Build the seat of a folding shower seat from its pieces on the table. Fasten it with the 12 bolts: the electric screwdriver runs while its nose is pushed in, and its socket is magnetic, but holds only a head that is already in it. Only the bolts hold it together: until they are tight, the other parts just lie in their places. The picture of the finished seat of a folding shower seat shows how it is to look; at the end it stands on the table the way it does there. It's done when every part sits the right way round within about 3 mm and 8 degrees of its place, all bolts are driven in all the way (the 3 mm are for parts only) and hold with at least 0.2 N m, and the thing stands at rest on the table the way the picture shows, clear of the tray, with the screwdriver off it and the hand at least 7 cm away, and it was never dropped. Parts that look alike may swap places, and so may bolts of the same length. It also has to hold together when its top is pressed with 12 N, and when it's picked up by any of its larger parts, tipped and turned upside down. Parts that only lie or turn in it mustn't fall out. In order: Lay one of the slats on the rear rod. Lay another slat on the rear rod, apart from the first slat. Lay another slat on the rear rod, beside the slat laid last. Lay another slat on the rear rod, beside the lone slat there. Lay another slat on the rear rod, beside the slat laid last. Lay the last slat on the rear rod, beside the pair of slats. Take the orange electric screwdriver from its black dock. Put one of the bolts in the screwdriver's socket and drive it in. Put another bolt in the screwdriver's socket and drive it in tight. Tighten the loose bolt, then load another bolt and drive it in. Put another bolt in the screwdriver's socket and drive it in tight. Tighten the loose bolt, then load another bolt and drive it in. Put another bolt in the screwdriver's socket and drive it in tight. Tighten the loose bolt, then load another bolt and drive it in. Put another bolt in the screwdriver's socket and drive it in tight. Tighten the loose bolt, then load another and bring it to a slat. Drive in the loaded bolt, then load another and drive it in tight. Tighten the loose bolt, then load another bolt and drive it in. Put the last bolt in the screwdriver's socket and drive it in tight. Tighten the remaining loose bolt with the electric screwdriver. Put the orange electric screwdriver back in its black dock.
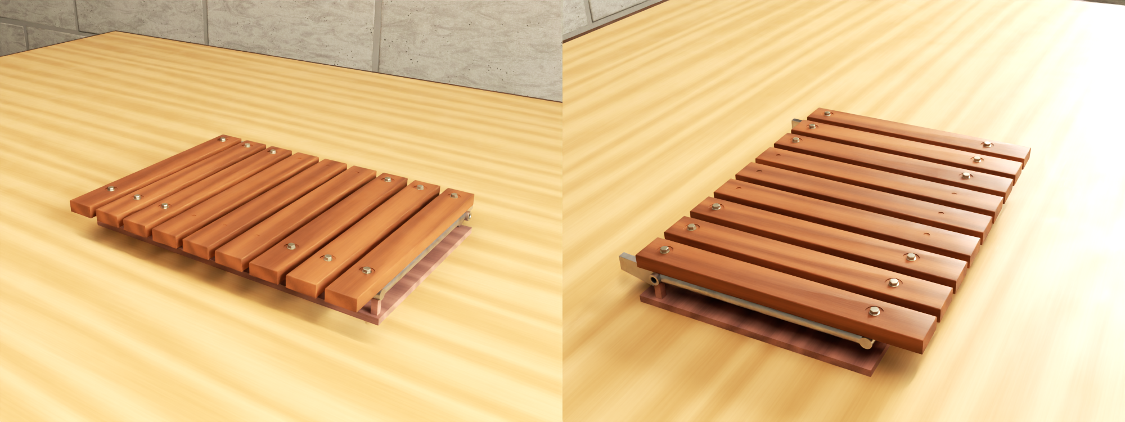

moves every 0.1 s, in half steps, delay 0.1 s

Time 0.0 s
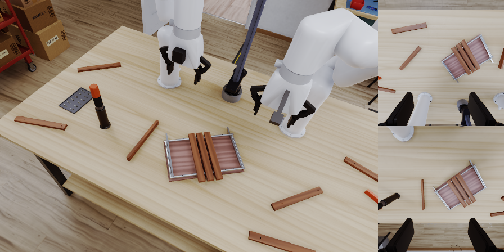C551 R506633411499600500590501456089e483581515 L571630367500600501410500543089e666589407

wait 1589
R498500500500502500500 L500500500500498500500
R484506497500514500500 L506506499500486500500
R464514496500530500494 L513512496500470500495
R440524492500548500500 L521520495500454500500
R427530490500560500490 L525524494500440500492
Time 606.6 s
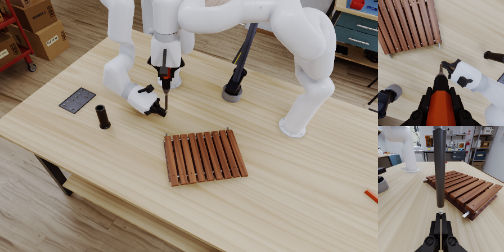C551 R488703433587529460458501409002e470587481 L491650432501600500400501503031e597594429

L500510498
L500508498
L500508498
L500510500
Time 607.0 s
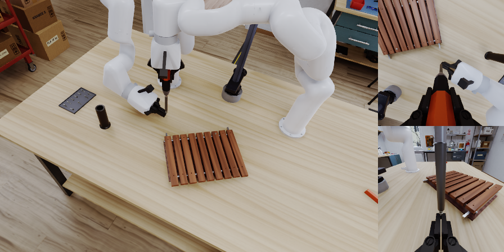C551 R488703433587529460458501409002e470587481 L491652431501600500400501503031e598594428

hold
L500502500
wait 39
L500502500
L500506500
L500510500
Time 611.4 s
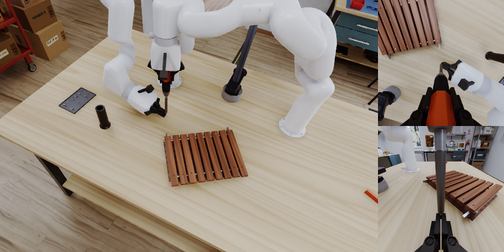C551 R488703433587529460458501409002e470587481 L491653431501600500400501503031e598594428

L500516500
L500518498
L502516498
hold
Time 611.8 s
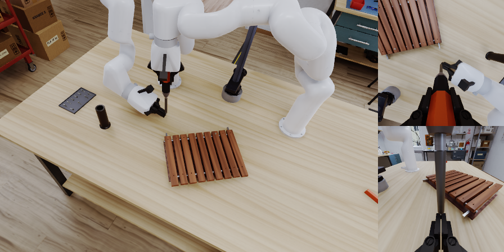C551 R488704433587530460457501409002e470587481 L491655431501600500400501503031e598594428

L500510498500500500500
L500504500
L500498500
hold
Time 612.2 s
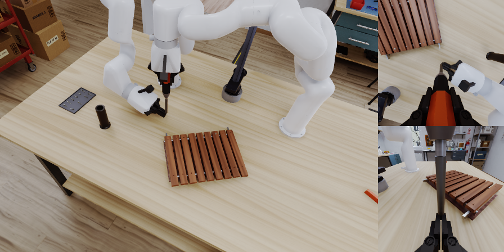C551 R488703433587529460457501409002e470587481 L492655431501600501400501503031e598594428

L500500500
hold
hold
hold
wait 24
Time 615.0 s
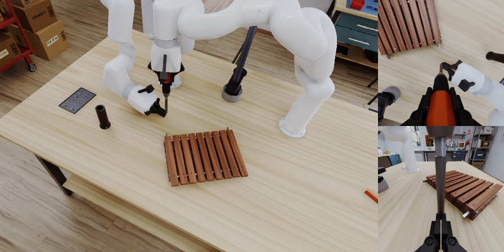C551 R488703433587529460458501409001e470587481 L492655431501600501400501503031e598594428

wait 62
R500498500498500500514
R500500500498500500507
hold
hold
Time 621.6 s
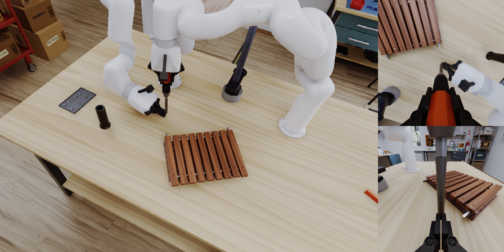C551 R488703433587529460458501409011e470587481 L492655431501600500400501503031e598594428

hold
R487496506
R469492515
R451490524511504498500 L500490500
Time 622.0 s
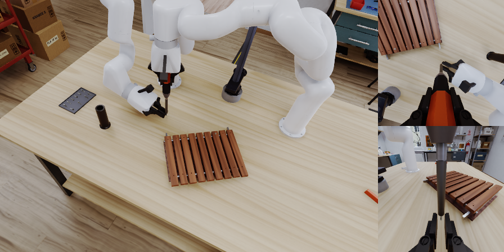C551 R487703434587529459457500409013e469587482 L492655431501600501400501503031e598594428

R446490532525510496503 L502480500
R437494536543518495500 L510478491
R434498544564526492500 L522486477500498500500
R429500547577532490500 L540496456500496500500
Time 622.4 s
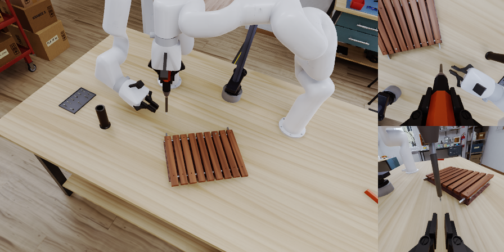C551 R475701441584536459449522417016e471585488 L493652430500600501400500503031e600592428

R427502547579536491494 L554498440500494500500
R428502545576538492500 L564496429500492500500
R423500548576544492500 L575500425500492498500
R423500548574546494500 L575498423500492500500
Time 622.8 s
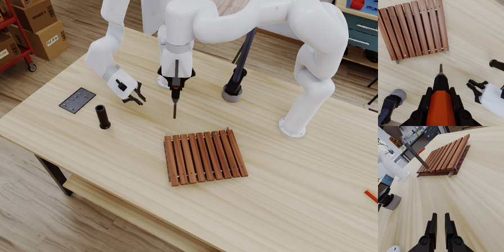C551 R459701450575554462434562458010e475582495 L505652418500600501400500498031e613586427

R425502549572550494500 L575496425500492500500
R424502540570552495500 L575498425500492498500
R425502534567556497500 L578500422500492498500
R423500522563560500500 L578498420500492500500
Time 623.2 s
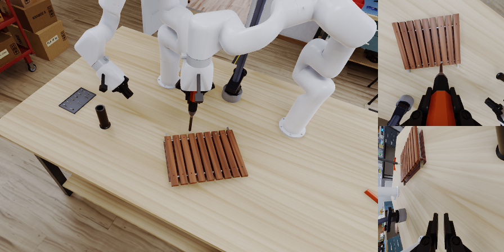C551 R444701460565569467433572519010e477582498 L521652402501600501400501493031e625581429

R421498511561562502500 L575496423500492500500
R416498503559564502500 L575496423498492500500
R415502496554566503503 L575498425500492500500
R414502492552570504500 L572496429500492500500
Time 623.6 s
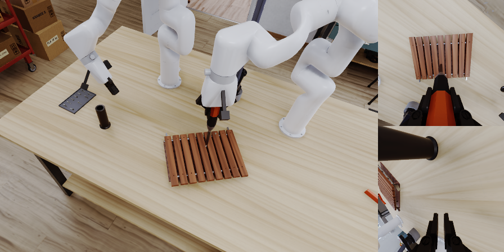C551 R427701461550582474455551573010e476582497 L537652386500600500401500487031e635580431

R411500489549572508500 L570496430500492498500
R409500487545576509496 L558500443498494498500
R413500488541576511500e486510463 L539510460500496500500
R411500485538576512500 L522518477500498500500
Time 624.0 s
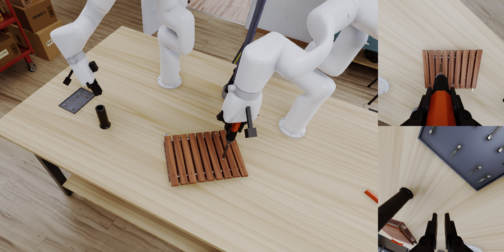C551 R408701459534592481500520598013e472584490 L551652373500600501402501482031e639580433

R415498486536576514505 L510528489
R433510491530564513500 L500522502498500500500
R451522490521546509500 L500512502
R474536498512524504500
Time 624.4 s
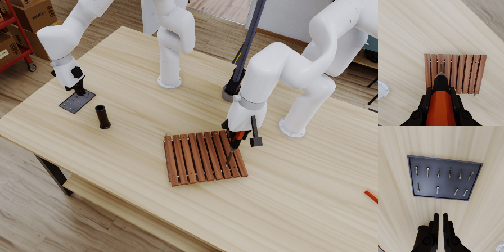C551 R393701456519598490543500590008e470586484 L553657371501600501402501481031e639580432

R488540502504510503500
R498532500
R502516500
R498502500500500502500
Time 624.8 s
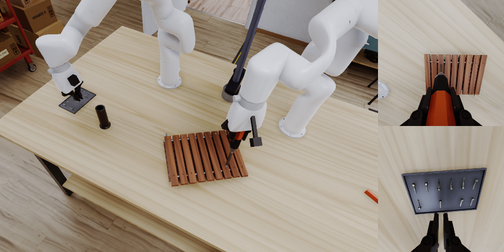C551 R390709456516598493553497585008e466590478 L553657371500600500402501481031e639580433

R502500500
hold
hold
hold
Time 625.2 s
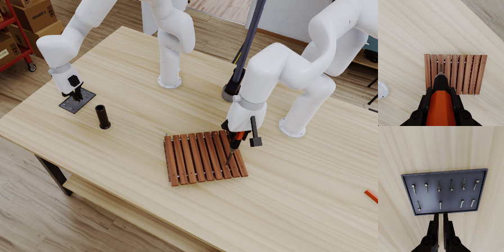C551 R390709456516599494553497585008e466590478 L553657371501600500402501481031e639580433

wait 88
L500500500
L500502500
L500504500
L500504500
L502504500
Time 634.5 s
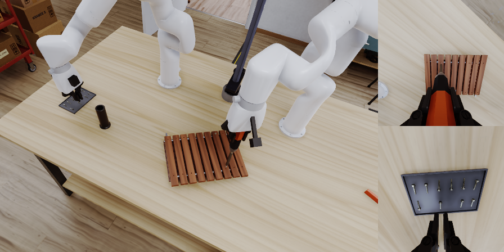C551 R390709456516599494553497585008e466590478 L553658371500600500402501481031e639580432

L502504500
L500504500
L500502500
L500504500
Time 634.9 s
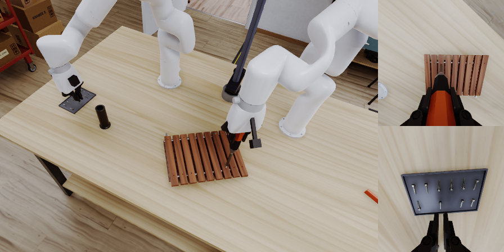C551 R390709456516599494553497585008e466590478 L553660371500600500402501481031e639580432

L500504500
L500504500
L502504500
L500504500
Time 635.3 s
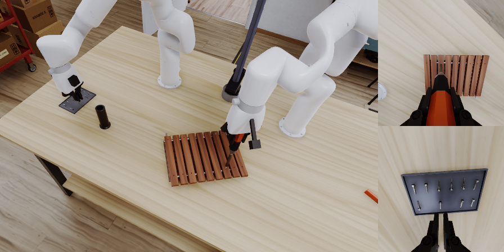C551 R390709456516599494553497585008e466590478 L553661371500600500402501481031e638580432

L500504498
L500504500
hold
L500498500
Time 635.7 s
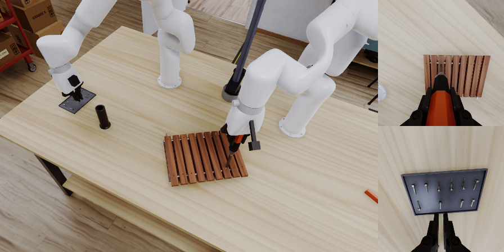C551 R390709456516599494553497585008e466590478 L553662371501600500402501481031e638580432

hold
hold
hold
hold
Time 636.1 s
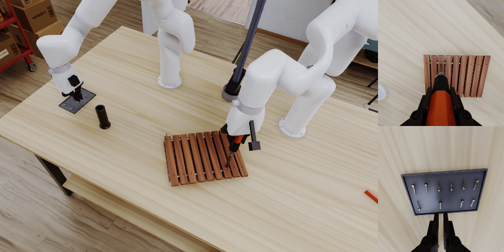C551 R390709456516599494553497585008e466590478 L553662371501600500402501481031e638580432

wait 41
L500502500
L500504500
L500504500
L500502500
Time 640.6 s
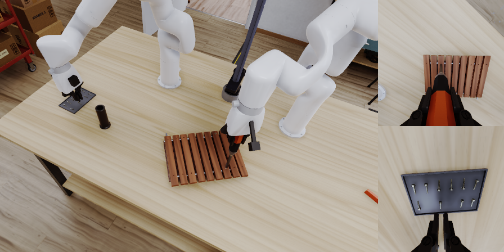C551 R390709456516599494553497585008e466590478 L553663371501600500402501481031e638580432

L500504500
L500504500
L500504500
L500502500
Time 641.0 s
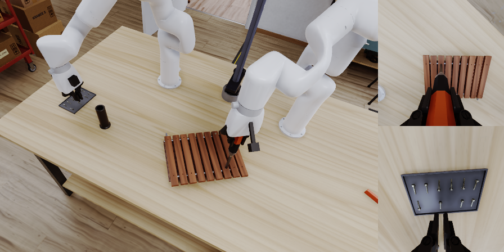C551 R390709456516599494553497585008e466590478 L553664371500600500402501481031e638580432

L500504500
L500504500
hold
hold
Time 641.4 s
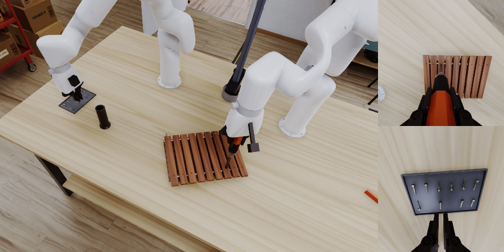C551 R390709456516599493553497585008e466590478 L553664371501600500402501481031e638580432

hold
hold
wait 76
L502508500
L502514502
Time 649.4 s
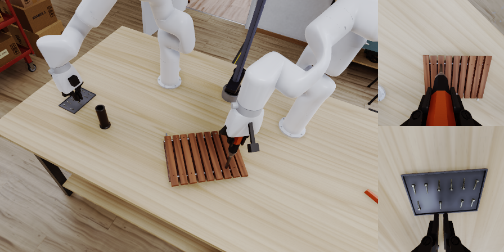C551 R390709456516599493553497585008e466590478 L553664371501600500402501481031e638580432

L504518503
L504516503
hold
hold
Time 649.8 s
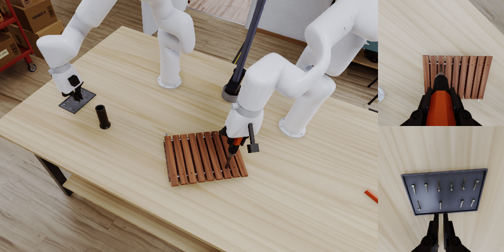C551 R390709456516599493553497585008e466590478 L553665371500600500402500481031e638580432

hold
L504514501
hold
L502514500
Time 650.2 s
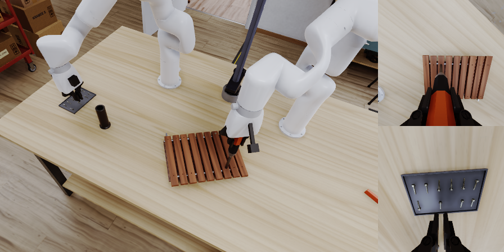C551 R390709456516599493553497585008e466590478 L553665371500600500402500481031e638580432

hold
hold
hold
hold
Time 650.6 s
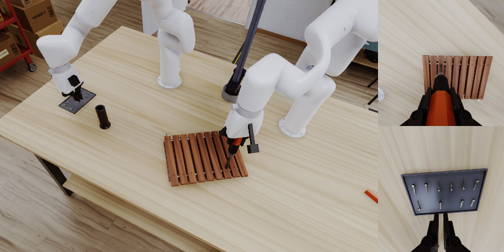C551 R390709456516599493553497585008e466590478 L553665371501600500402501481031e638580432

hold
L504514501
hold
hold
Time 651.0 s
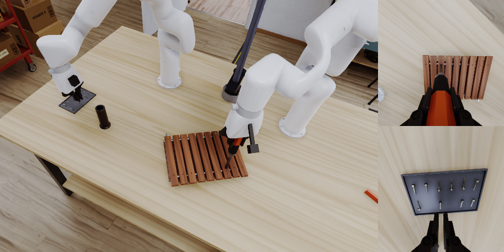C551 R390709456516599493553497585008e466590478 L553665371500600500402500481031e638580432

L502514500
hold
R502508500 L502514502
R504524499500496500500 L502516502
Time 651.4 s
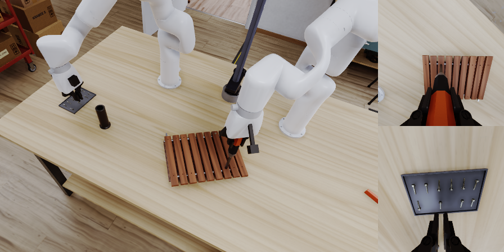C551 R390709456516599493553497585008e466590478 L553666371501600501402501481031e637580432

R507534497500494500500 L502516502500500500500
R505528497
R500514500
R500510502
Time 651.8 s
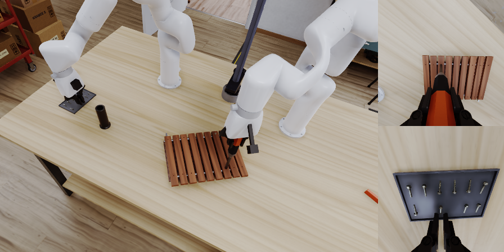C551 R390714455516599494551497586008e464592476 L553666371501600500402501481031e637580431

R502510500
R500508500 L504516503
R500508498
hold
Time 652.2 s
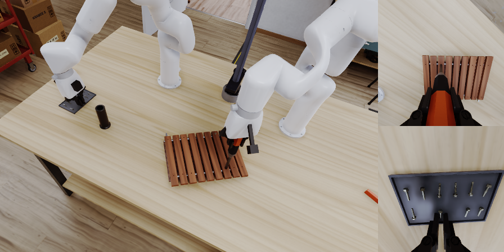C551 R391716455516599494551497586008e464592475 L553666371501600500402501481031e637580431

hold
R502506502500498498492
L504516503
R502506502500500500500
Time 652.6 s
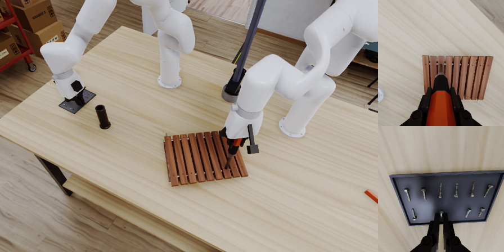C551 R390716455516598493550497586006e463593475 L553666371501600500402501481031e637580432

hold
hold
hold
hold
